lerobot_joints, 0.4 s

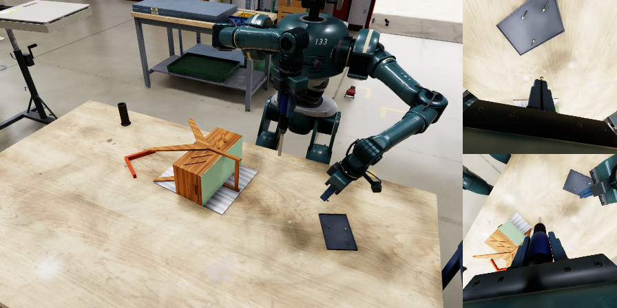R joints 106 1 -85 67 -77 101 -77, 472 53 371, -1 0 -100, 56 83 -1, 35. L joints 77 47 -85 77 -79 72 99, 542 233 148, 2 -36 -93, 95 -28 13, 2. Torso joints 412. Base. Camera 1315 269 860, -72 -34 -61, -43 90 1
{"right_j1.pos": 106.4, "right_j2.pos": 0.6, "right_j3.pos": -84.7, "right_j4.pos": 66.8, "right_j5.pos": -76.5, "right_j6.pos": 101.5, "right_j7.pos": -77.2, "right_grip.pos": 31, "left_j1.pos": 77.1, "left_j2.pos": 46.8, "left_j3.pos": -85.2, "left_j4.pos": 77.3, "left_j5.pos": -79.3, "left_j6.pos": 72.2, "left_j7.pos": 98.8, "left_grip.pos": 1, "t1.pos": 412.2, "forward.pos": 0.0, "left.pos": 0.0, "turn_left.pos": 0.0}

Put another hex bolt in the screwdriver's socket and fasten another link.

{"right_j1.pos": 106.4, "right_j2.pos": -0.1, "right_j3.pos": -84.5, "right_j4.pos": 66.9, "right_j5.pos": -76.4, "right_j6.pos": 101.2, "right_j7.pos": -76.4, "right_grip.pos": 1, "left_j1.pos": 75.7, "left_j2.pos": 49.2, "left_j3.pos": -81.1, "left_j4.pos": 80.1, "left_j5.pos": -74.7, "left_j6.pos": 72.0, "left_j7.pos": 81.9, "left_grip.pos": 0, "t1.pos": 412.3, "forward.pos": -0.1, "left.pos": -0.2, "turn_left.pos": 0.0}
